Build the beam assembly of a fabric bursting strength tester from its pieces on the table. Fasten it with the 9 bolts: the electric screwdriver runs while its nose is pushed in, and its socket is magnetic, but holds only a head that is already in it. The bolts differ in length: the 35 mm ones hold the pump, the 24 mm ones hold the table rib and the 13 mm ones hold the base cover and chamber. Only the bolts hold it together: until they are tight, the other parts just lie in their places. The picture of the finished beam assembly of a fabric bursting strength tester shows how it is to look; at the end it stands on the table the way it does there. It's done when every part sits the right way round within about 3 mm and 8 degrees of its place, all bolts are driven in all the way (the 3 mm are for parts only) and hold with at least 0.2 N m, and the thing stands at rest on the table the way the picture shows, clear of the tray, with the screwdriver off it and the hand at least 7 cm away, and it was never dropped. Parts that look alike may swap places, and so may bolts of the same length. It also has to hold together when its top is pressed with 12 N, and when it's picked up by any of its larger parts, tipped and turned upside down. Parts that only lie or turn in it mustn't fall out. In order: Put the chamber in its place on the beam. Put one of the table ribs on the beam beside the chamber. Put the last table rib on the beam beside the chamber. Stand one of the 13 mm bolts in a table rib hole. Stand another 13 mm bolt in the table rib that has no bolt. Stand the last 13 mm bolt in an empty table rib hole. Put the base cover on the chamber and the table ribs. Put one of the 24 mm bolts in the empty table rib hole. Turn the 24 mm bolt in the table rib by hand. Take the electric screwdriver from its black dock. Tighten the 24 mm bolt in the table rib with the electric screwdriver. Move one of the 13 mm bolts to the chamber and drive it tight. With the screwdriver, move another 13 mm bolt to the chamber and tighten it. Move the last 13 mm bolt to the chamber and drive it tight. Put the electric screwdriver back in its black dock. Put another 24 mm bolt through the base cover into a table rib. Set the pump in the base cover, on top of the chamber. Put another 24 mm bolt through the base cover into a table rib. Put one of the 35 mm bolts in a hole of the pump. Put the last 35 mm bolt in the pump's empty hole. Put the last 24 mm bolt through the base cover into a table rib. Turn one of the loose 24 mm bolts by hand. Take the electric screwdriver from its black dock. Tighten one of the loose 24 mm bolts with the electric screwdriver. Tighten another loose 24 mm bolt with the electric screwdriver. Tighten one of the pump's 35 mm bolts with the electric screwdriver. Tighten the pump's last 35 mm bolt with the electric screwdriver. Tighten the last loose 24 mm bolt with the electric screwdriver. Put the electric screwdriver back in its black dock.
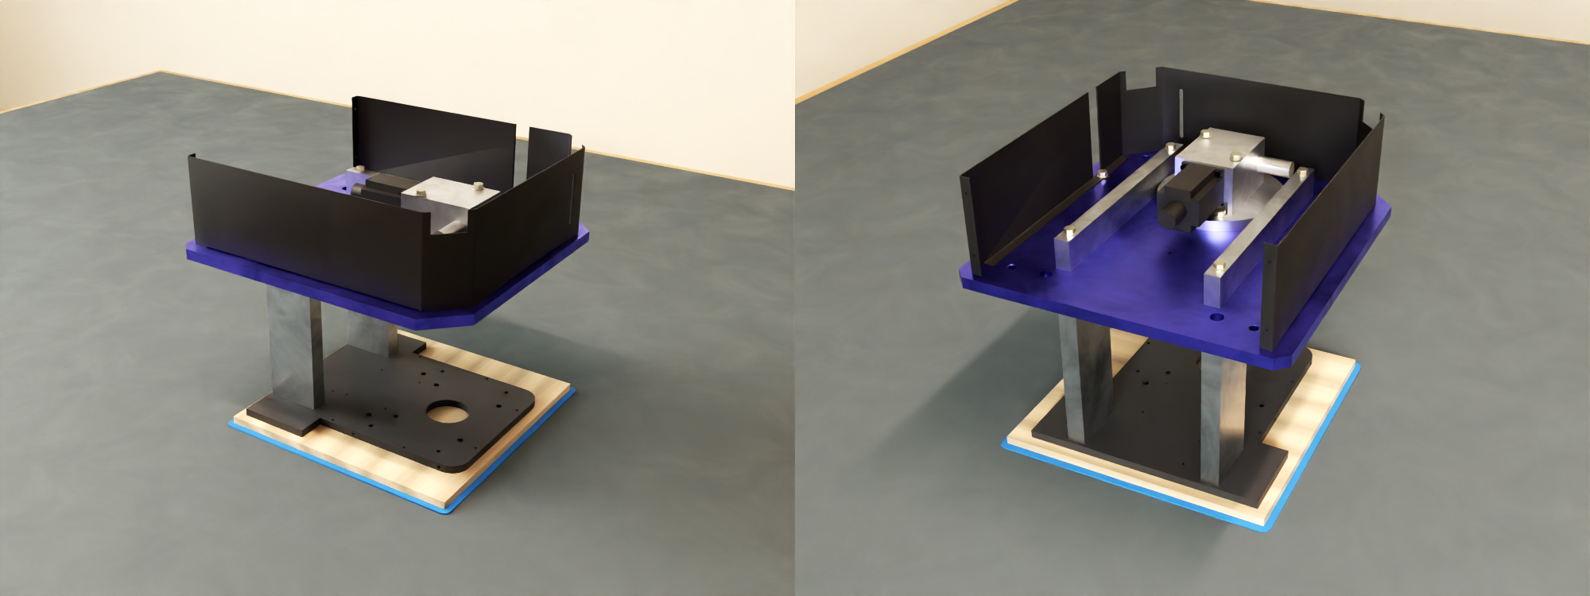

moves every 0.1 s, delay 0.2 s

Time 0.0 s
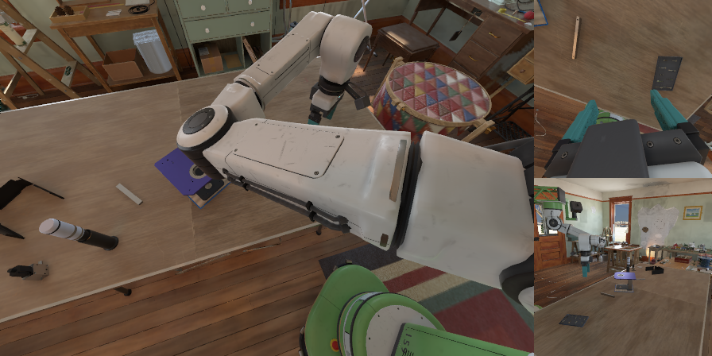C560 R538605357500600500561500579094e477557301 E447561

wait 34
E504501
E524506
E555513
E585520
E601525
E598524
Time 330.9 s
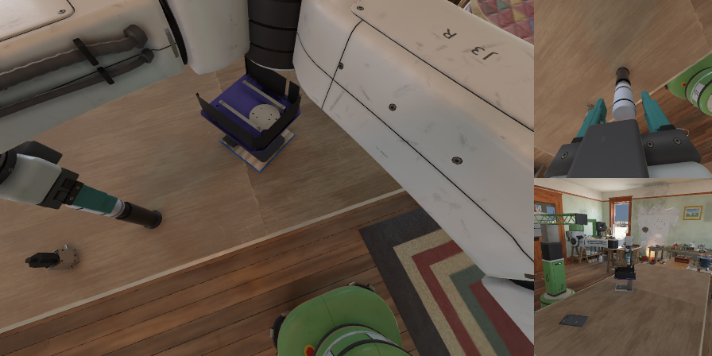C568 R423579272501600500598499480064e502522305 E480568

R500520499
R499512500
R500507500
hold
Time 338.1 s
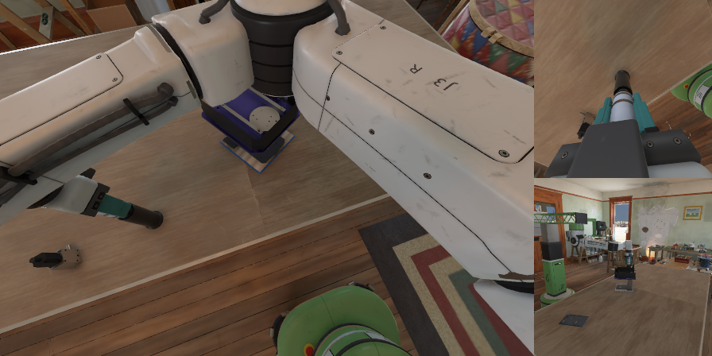C568 R423589272501600500598499480036e502528304 E480568

R499466499
R500455499e499475501
R500449499
R505448501
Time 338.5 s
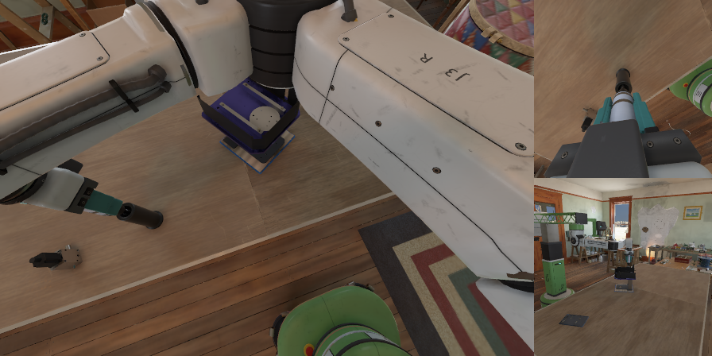C568 R422579272500600500598500480036e502522305 E480568

R511451504e509472504
R522461512
R533472520e533480517
R540480526e544475520
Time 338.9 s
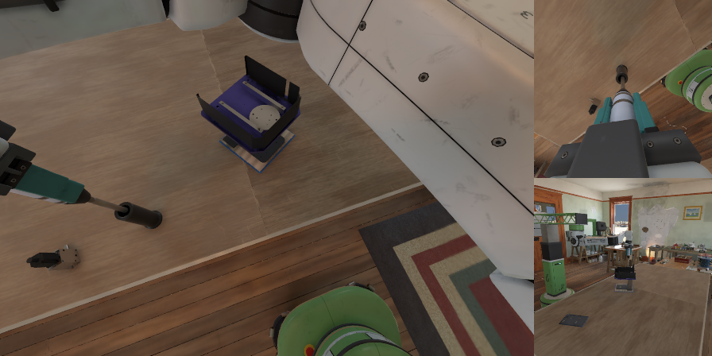C568 R427555274500600500598500480036e506510307 E480568

R544484527e548478518
R545487527
R545486527
R544485527e549494511
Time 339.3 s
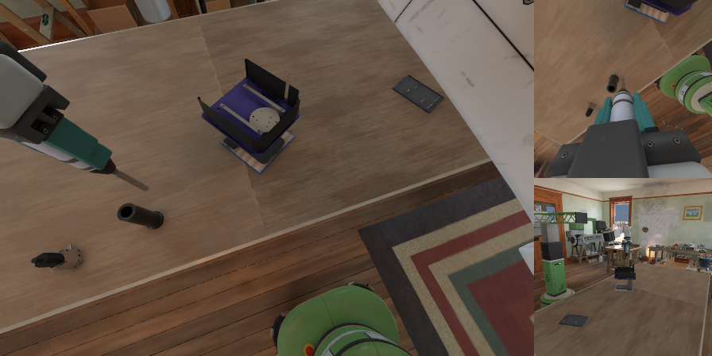C568 R446549285500600500598500480036e526503315 E480568

R544486529500500500500e550489507
R543488529e552480502
R542489529
R542491528e547494499
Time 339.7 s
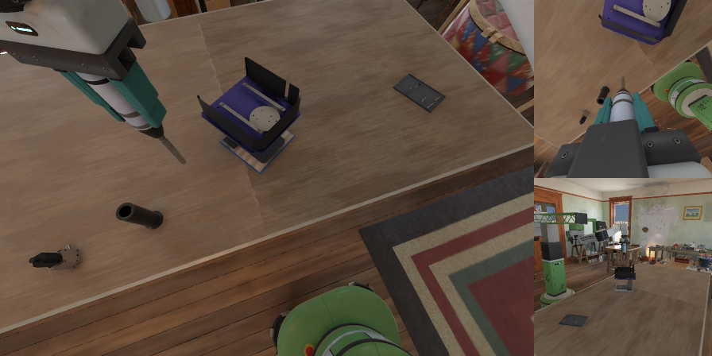C568 R464544297500600500598500480036e547498318 E480568

R544492527
R542497528
R539504529
R531513523
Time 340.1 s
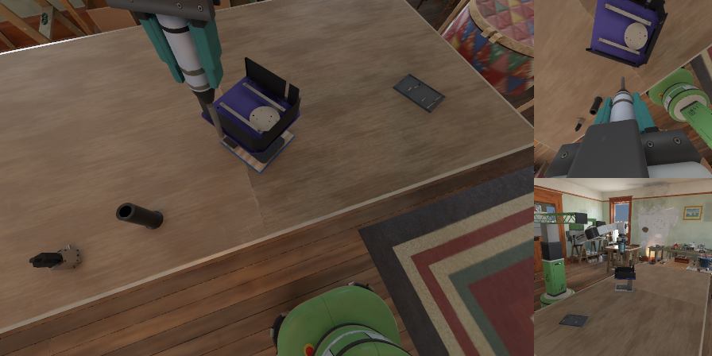C568 R482542310499600500598501480036e567498317 E480568

R522519513500500500500
R511518506
R504511503
R501506501e502501500
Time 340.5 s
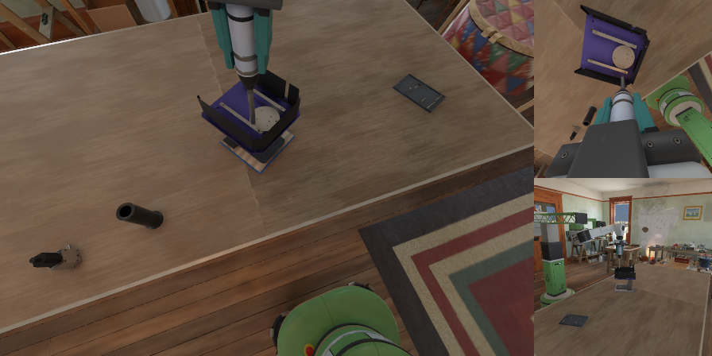C568 R492548316500600500598500480036e578505316 E480568

R501504500
R501502500
hold
hold
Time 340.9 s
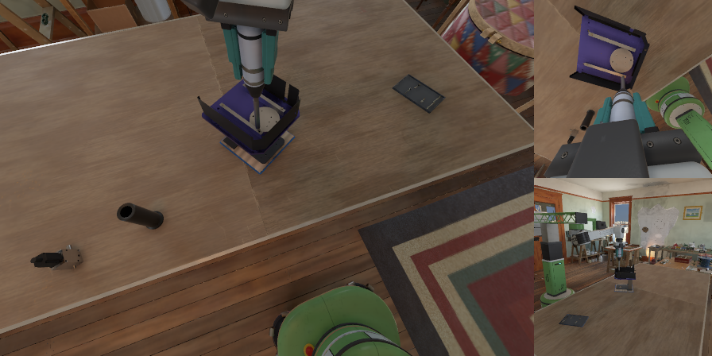C568 R493552317500600500598500480036e578507316 E480568

R500498499
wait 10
R500499500
R501501500
R501502500
R501502500
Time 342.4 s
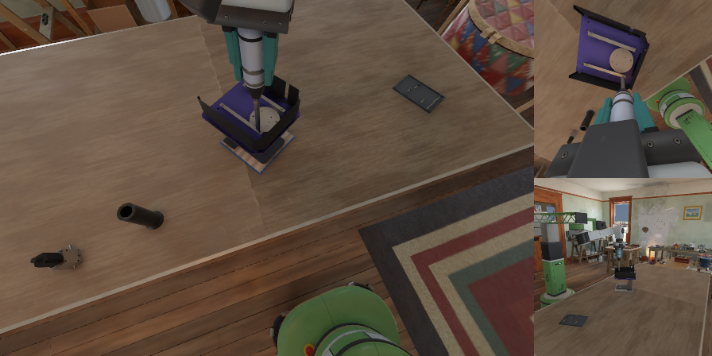C568 R493552317500600500598500480036e579507316 E480568

R500501500
R500499501
hold
R500499500
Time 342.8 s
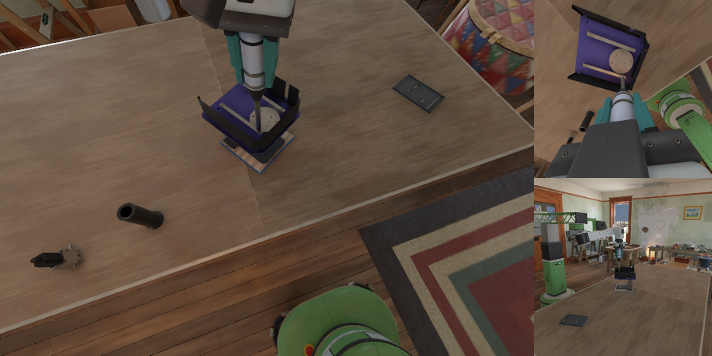C568 R493553317500600500598500480036e579507316 E480568

R500500499
R500500498
R500500497
hold
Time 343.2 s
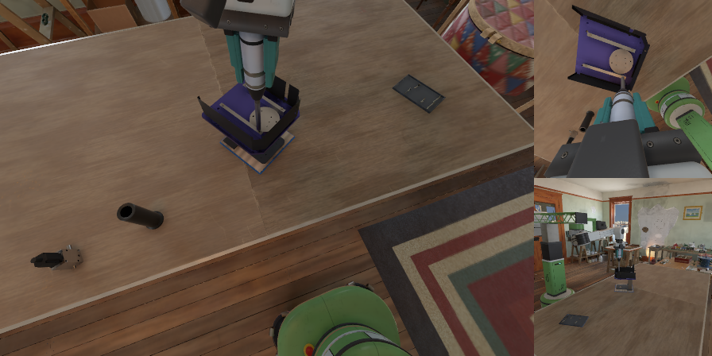C568 R493553317500600500598500480036e579507316 E480568

R501500498
R502500499
hold
R501500501
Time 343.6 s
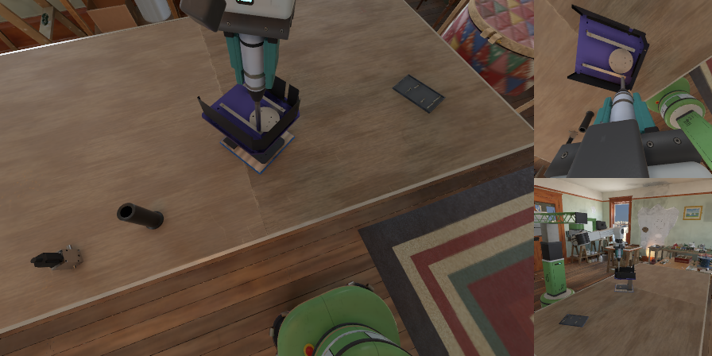C568 R493553316500600501598501480036e579507316 E480568

R501501502
hold
R500501501
R499500501
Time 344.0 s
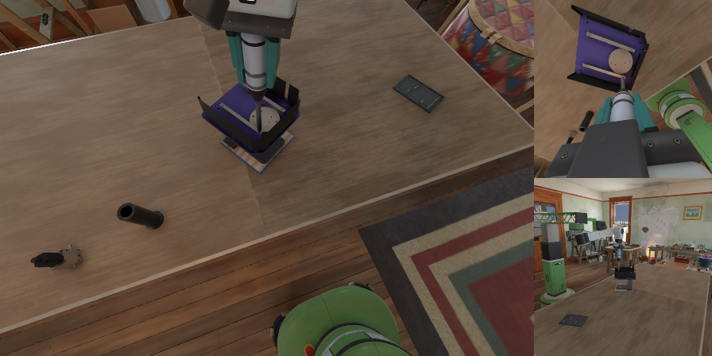C568 R494553317499600500598501480036e580508316 E480568

R498500501
R497501500
R497500499
R498500498
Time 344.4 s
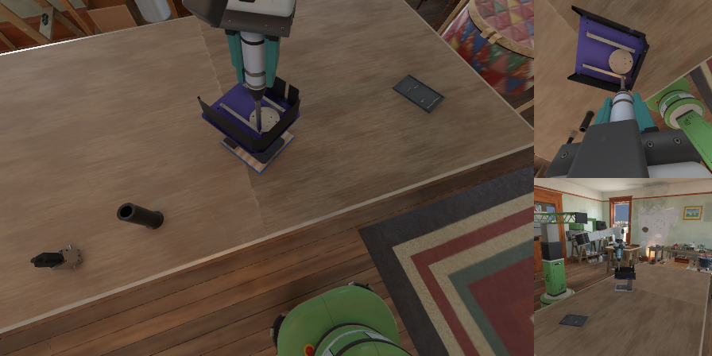C568 R493553317500600500598500480036e578507316 E480568

R499500498
R500500497
R501500498
R501500499
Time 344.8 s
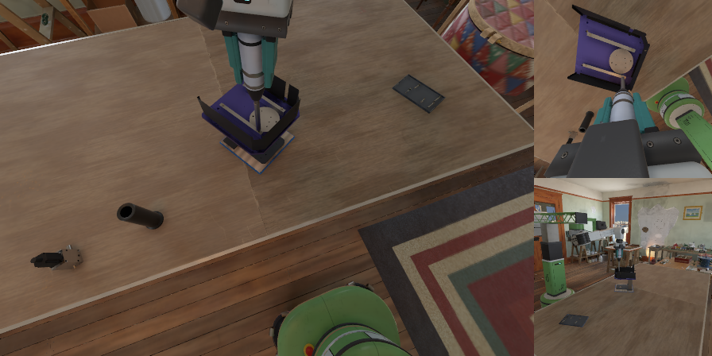C568 R493553317501600500598500480036e578507316 E480568

R501500501
R501501501
R500502500
R500503500
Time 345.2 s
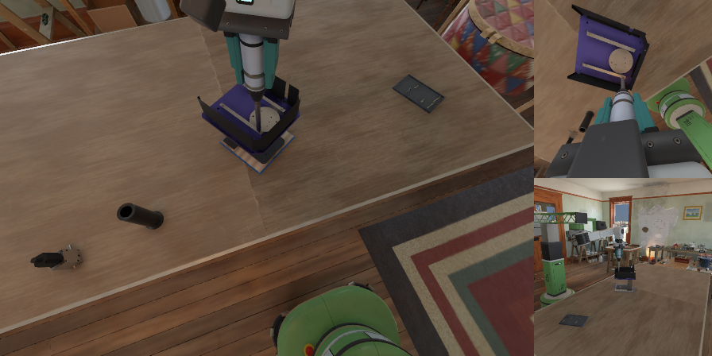C568 R493553317500600500598500480036e579508316 E480568

R500503499
R500504500
R500504500
hold
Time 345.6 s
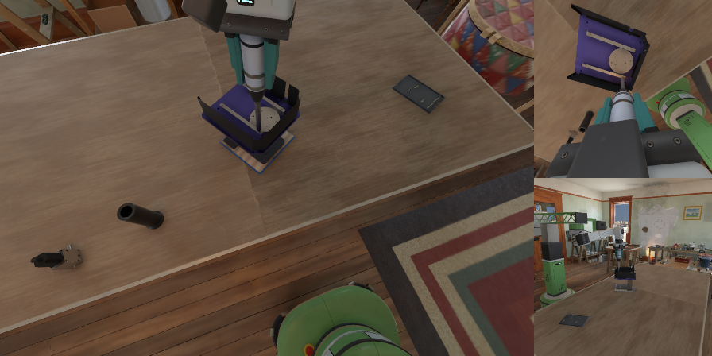C568 R493554317500600500598500480036e579508316 E480568

hold
R500502500
hold
hold
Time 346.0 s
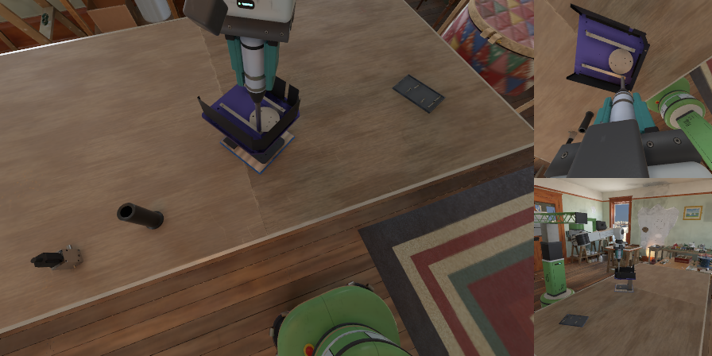C568 R493554317500600500598500480036e579508316 E480568

hold
hold
R501501500
hold
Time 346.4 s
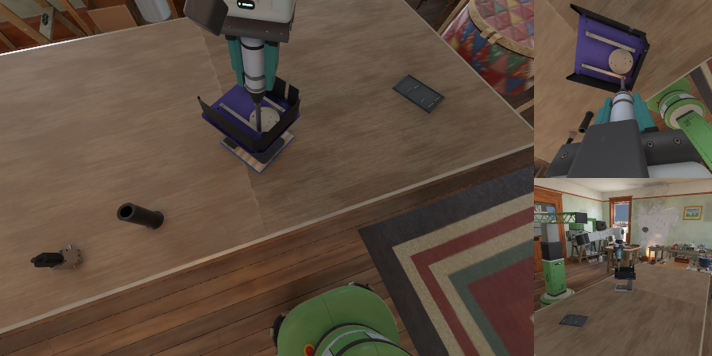C568 R493554317500600500598500480036e579508316 E480568

hold
hold
hold
hold
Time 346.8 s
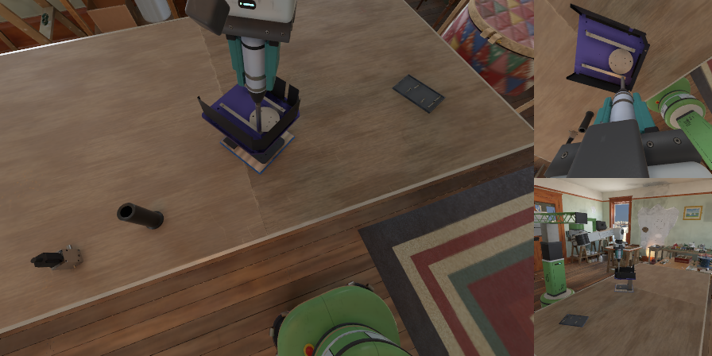C568 R494554317499600500598501480036e579508316 E480568

hold
R500502500
hold
R500502500
R500502500
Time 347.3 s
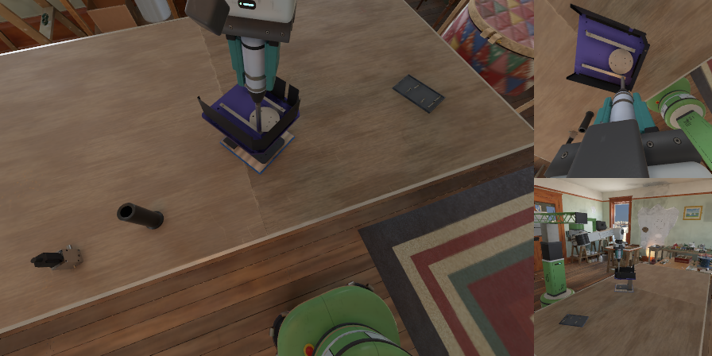C568 R494555317499600500598501480036e579509316 E480568

hold
R500502500
hold
R500503500
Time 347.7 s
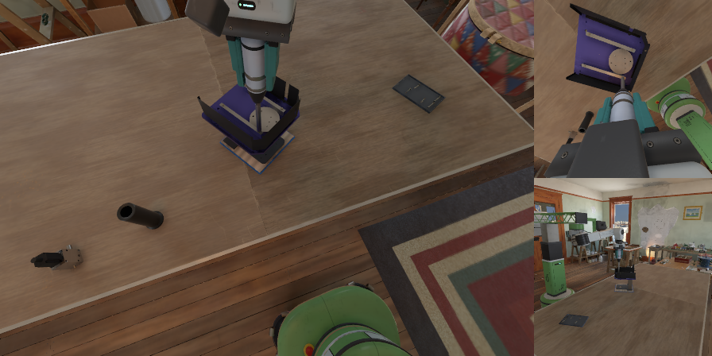C568 R494555317500600500598500480036e579509316 E480568

R501503499
hold
hold
R500502499
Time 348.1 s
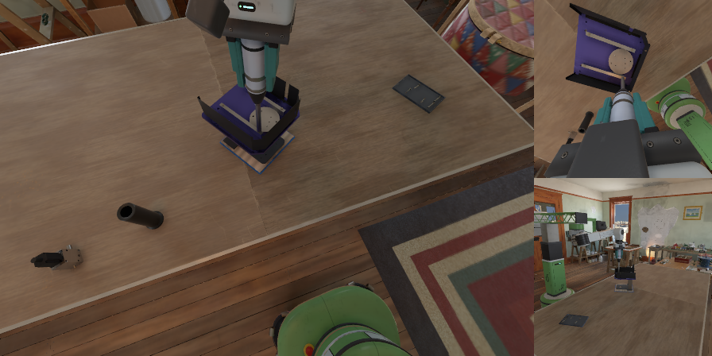C568 R494555317499600500598501480036e580509316 E480568

hold
R500503500
hold
hold
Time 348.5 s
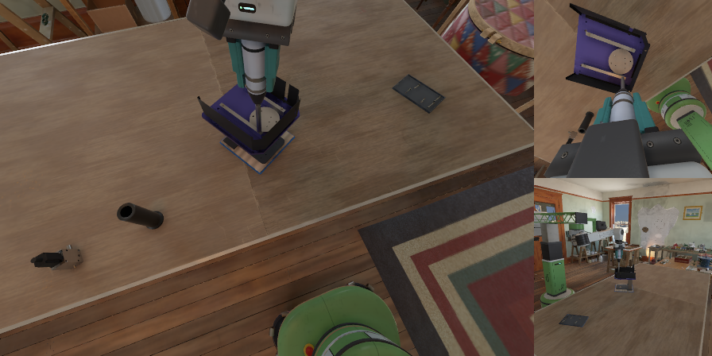C568 R494555317499600500598501480036e579509316 E480568

R500502499
hold
R500502500
hold
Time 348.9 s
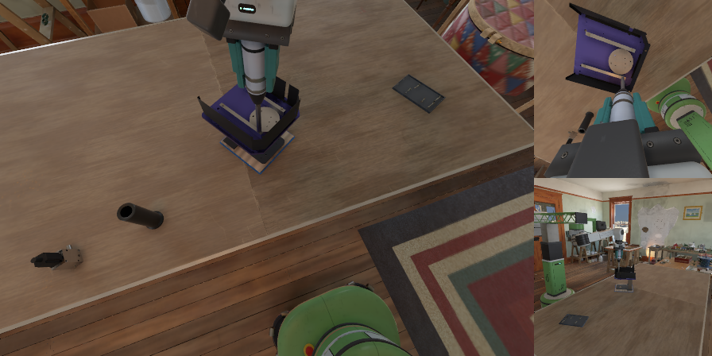C568 R494555317500600500598501480036e579509316 E480568

R500503500
hold
hold
hold
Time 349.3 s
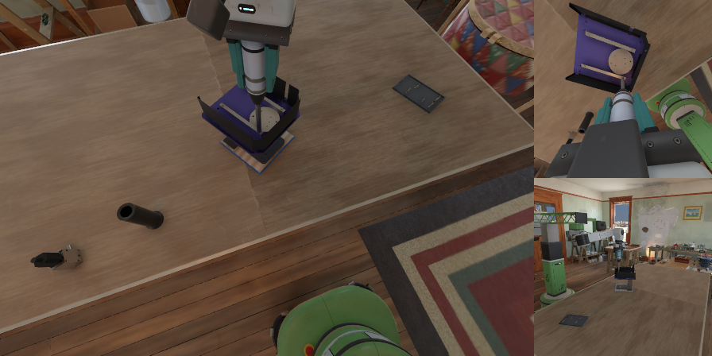C568 R494556317500600500598500480036e579509316 E480568

hold
hold
hold
hold
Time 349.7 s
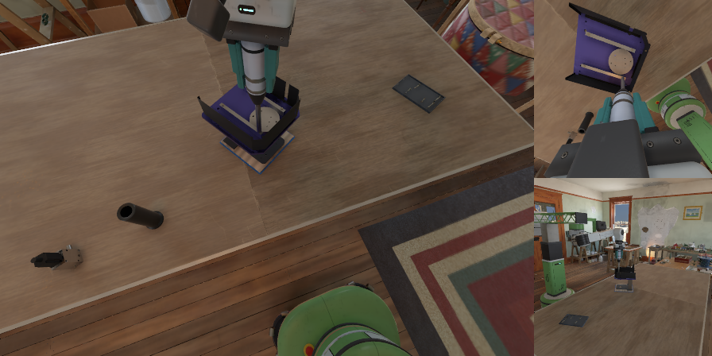C568 R493556317500600500598500480036e579509316 E480568

R500503499
hold
hold
R500503500
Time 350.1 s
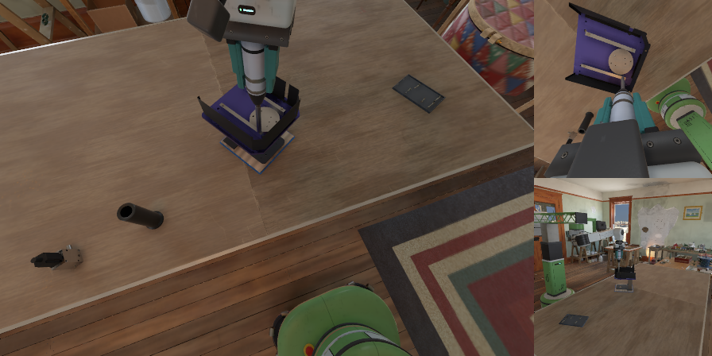C568 R493556317500600500598500480036e579509316 E480568

hold
hold
hold
hold
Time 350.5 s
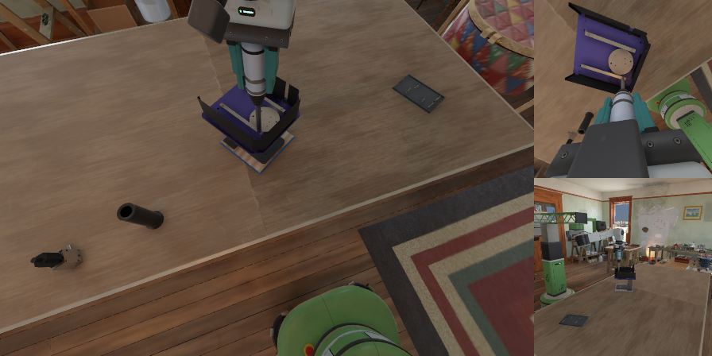C568 R493556317500600500598500480036e579509316 E480568

hold
hold
hold
hold
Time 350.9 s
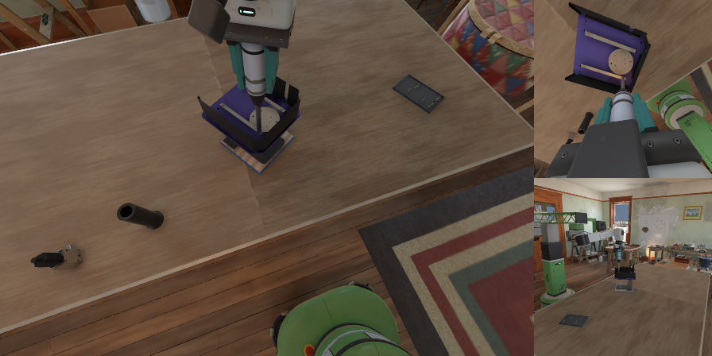C568 R493556317500600500598500480036e579509316 E480568

hold
hold
R500497500
R499491501
R494483506
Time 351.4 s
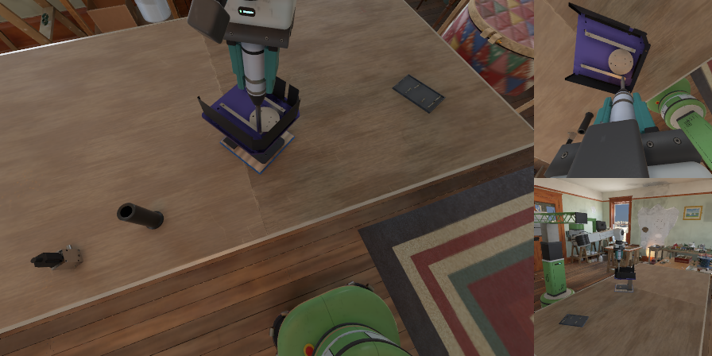C568 R493556317500600500598500480036e579509316 E480568

R486476513
R475481522e474486504
R467488529
R463495531
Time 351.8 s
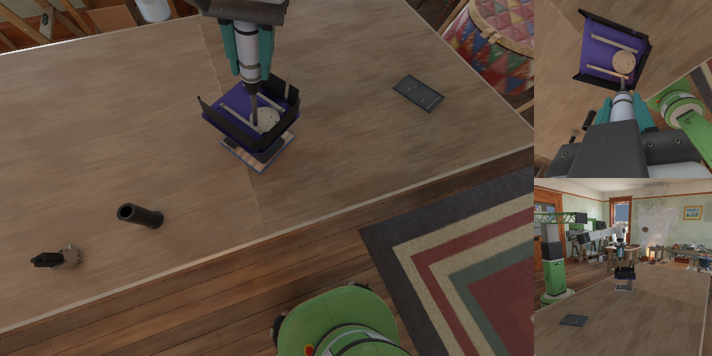C568 R489549321500600500598500480036e573505317 E480568

R465501529
R473509522
R482512515
R491510507
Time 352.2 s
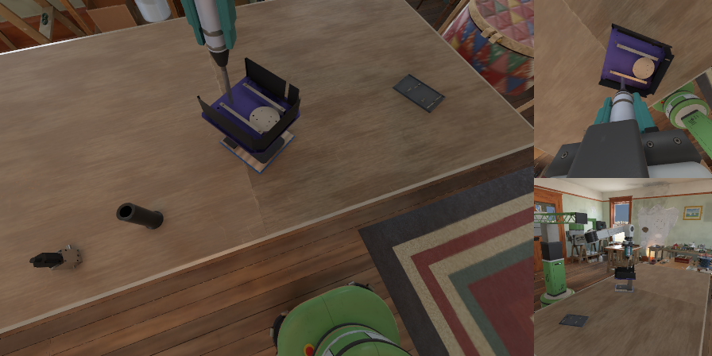C568 R475548333500600499598500480036e557505319 E480568

R497506502
R500505500
R500504500
hold
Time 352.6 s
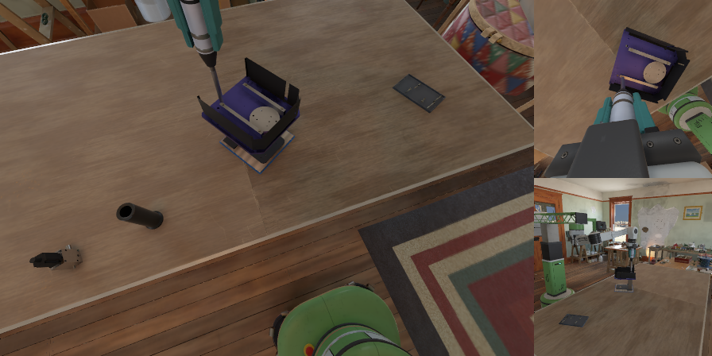C568 R471552336500600500598500480036e555508319 E480568

hold
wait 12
R501499500
R501500500
R500501500
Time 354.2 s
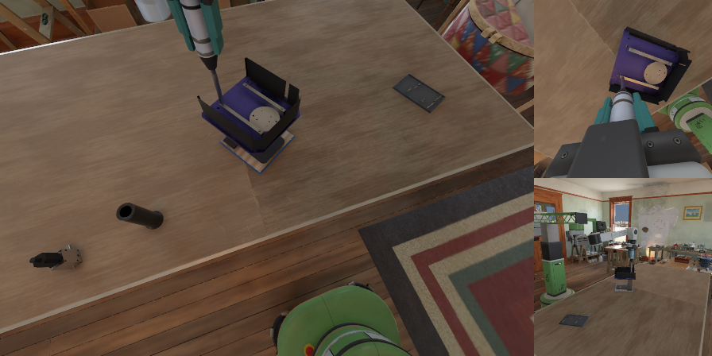C568 R471553336500600500598500480036e555508319 E480568

R500502499
R500501500
hold
R500499501
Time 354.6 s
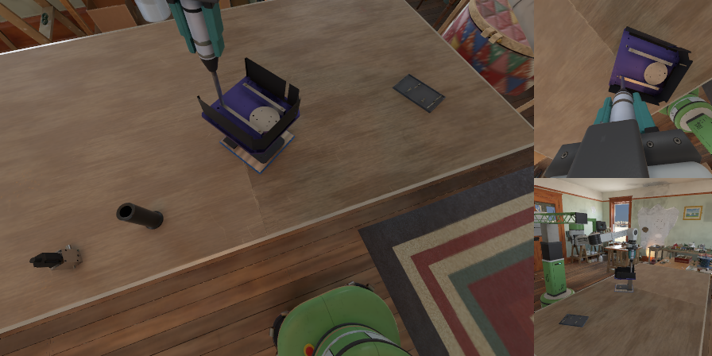C568 R471555336500600500598500480036e555509320 E480568

R500499500
R499499499
Re499496499
R499498499
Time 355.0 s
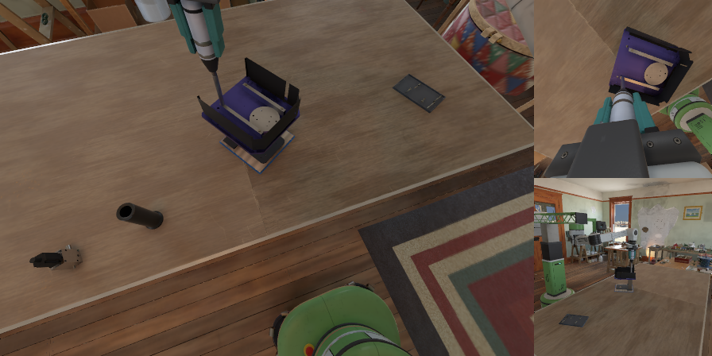C568 R471555336500600500598500480036e555509320 E480568

R500498499
R500498498
R501498498
R502498499
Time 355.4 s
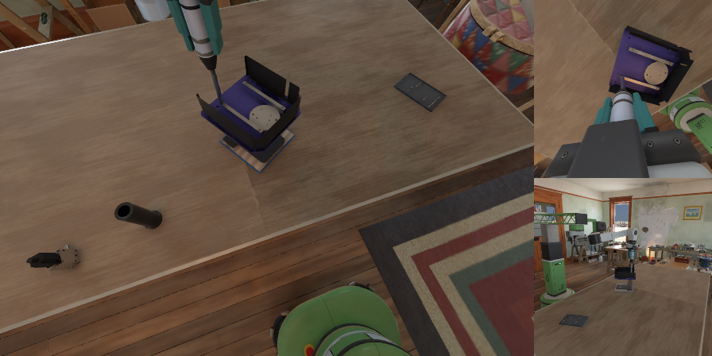C568 R471553336500600500598500480036e555507319 E480568

R502499500
R501499501
hold
R500498501
